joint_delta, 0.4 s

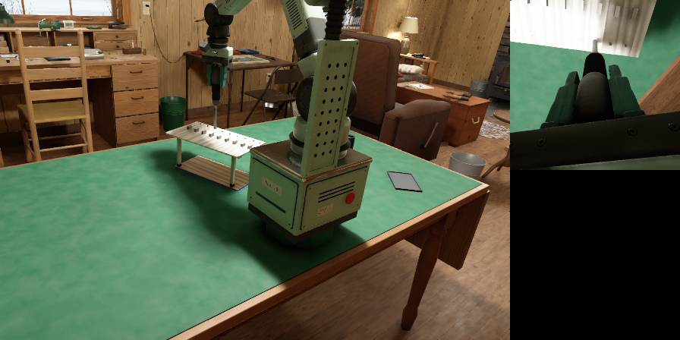R joints 5 29 8 96 -5 56 57, 498 -25 1066, 0 -1 -100, 79 61 0, 34. Camera -661 738 1392, 69 -58 -42, -61 -79 8

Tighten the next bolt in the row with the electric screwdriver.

R501503500503501494499466
